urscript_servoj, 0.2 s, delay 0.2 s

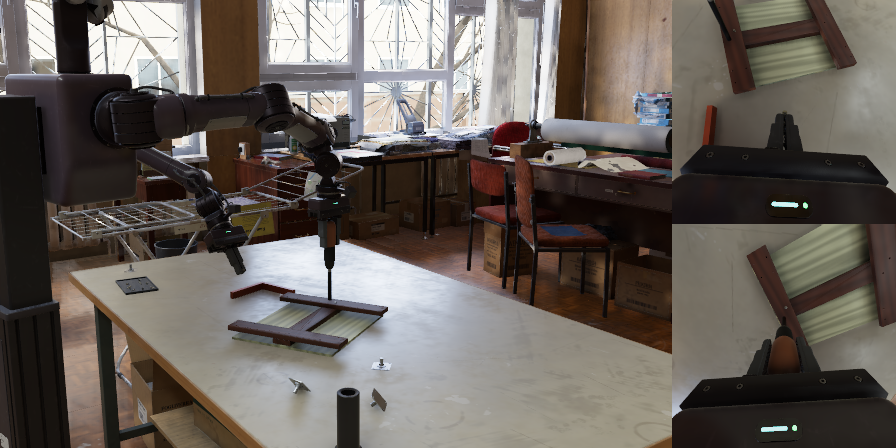R joints 95 15 -122 49 -69 23 38, 635 -193 193, 0 -1 -100, -100 0 0, 35. L joints 73 34 -105 84 -34 14 -131, 493 15 104, 0 -62 -78, -100 1 -1, 2. Torso joints 805. Base. Camera -688 -1566 651, 68 70 -21, 71 -70 0
servoj([1.6554, 0.2532, -2.1302, 0.8552, -1.1997, 0.3994, 0.6588]) # right
rq_move(175) # right
servoj([1.2668, 0.5996, -1.8401, 1.4744, -0.5971, 0.2392, -2.2829]) # left
rq_move(251) # left
set_torso([0.805])
set_base([0.000, 0.000, 0.0000])

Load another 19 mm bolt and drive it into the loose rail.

servoj([1.6479, 0.2576, -2.1277, 0.8592, -1.1863, 0.3904, 0.6626]) # right
rq_move(255) # right
servoj([1.2672, 0.5980, -1.8400, 1.4720, -0.5980, 0.2406, -2.2827]) # left
rq_move(255) # left
